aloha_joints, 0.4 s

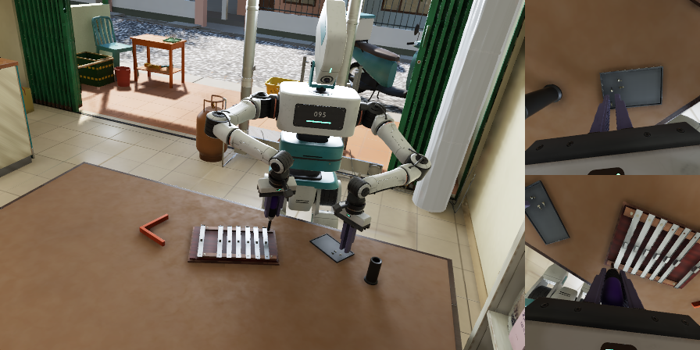R joints 90 32 -98 88 -76 94 41, 432 -164 887, -29 -2 -96, 24 -97 -5, 31. L joints 68 28 -81 89 -109 87 10, 480 121 791, 0 0 -100, -76 -64 0, 12. Torso joints 349. Base. Camera 1704 -251 1703, -89 3 -46, -2 100 9
[1.185, 0.495, -1.420, 1.559, -1.910, 1.525, 0.174, 0.10, 1.577, 0.565, -1.702, 1.529, -1.328, 1.634, 0.709, 0.24, 0.349, 0.000, 0.000, 0.000]

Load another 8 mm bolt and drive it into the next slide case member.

[1.184, 0.494, -1.420, 1.557, -1.910, 1.524, 0.173, 0.10, 1.566, 0.472, -1.698, 1.323, -1.265, 1.731, 0.608, 0.16, 0.349, 0.000, 0.000, 0.000]
